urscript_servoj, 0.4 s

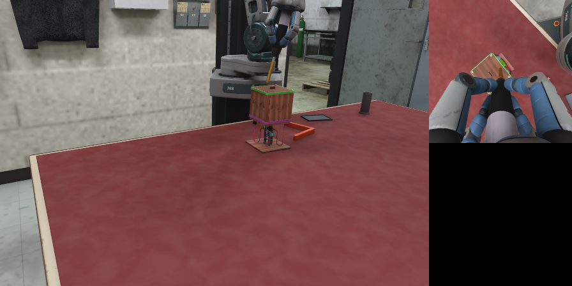R joints -37 -17 -23 122 72 76 -143, 383 144 1104, 13 -20 -97, -56 79 -24, 25, tips 0 -20 156, 22 0 156, 0 24 157, -22 0 157. Torso joints 592. Base. Camera 1516 47 1169, -93 -9 -36, -10 99 2
servoj([-0.6483, -0.2979, -0.3960, 2.1268, 1.2617, 1.3351, -2.4893])
rq_move(215)
set_thumb([0.000, -0.020, 0.156])
set_index([0.022, 0.000, 0.156])
set_middle([0.000, 0.024, 0.157])
set_ring([-0.022, 0.000, 0.157])
set_torso([0.592])
set_base([0.000, 0.000, 0.0000])

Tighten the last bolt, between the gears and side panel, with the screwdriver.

servoj([-0.2792, -0.1994, -0.4356, 2.0881, 0.5102, 1.4754, -2.2223])
rq_move(238)
set_thumb([0.000, 0.004, 0.142])
set_index([-0.015, 0.000, 0.131])
set_middle([0.000, -0.016, 0.130])
set_ring([0.015, 0.000, 0.132])
set_base([0.000, 0.000, -0.0001])
